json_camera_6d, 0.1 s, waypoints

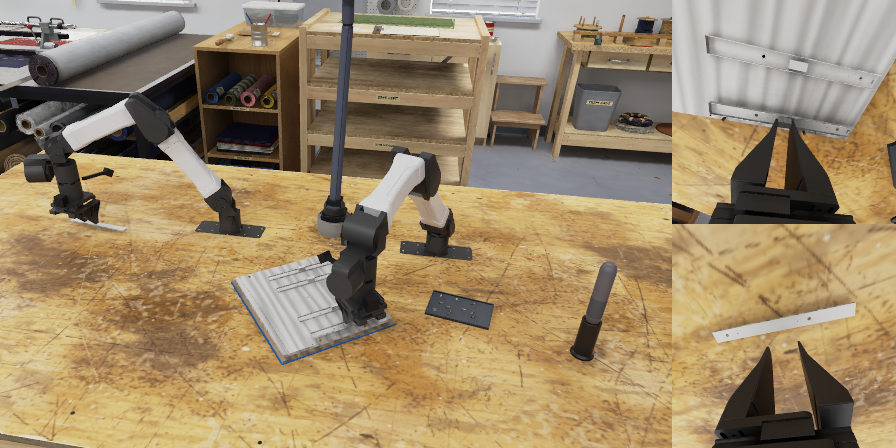R -705 -15 1547, -2 87 49, 95 18 -27, 35. L 29 206 1183, -2 87 49, 88 -22 42, 17. Camera 798, 2 -87 -49
{"right": {"position": [-0.705, -0.015, 1.547], "rotation": [0.320, -0.463, 0.827, 0.947, 0.176, -0.268], "gripper": 0.035}, "left": {"position": [0.029, 0.206, 1.183], "rotation": [-0.469, -0.444, 0.763, 0.883, -0.216, 0.417], "gripper": 0.017}}

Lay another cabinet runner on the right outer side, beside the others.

{"right": {"position": [-0.704, 0.004, 1.561], "rotation": [0.319, -0.462, 0.827, 0.947, 0.176, -0.267], "gripper": 0.035}, "left": {"position": [0.029, 0.211, 1.186], "rotation": [-0.461, -0.443, 0.769, 0.887, -0.208, 0.412], "gripper": 0.014}}
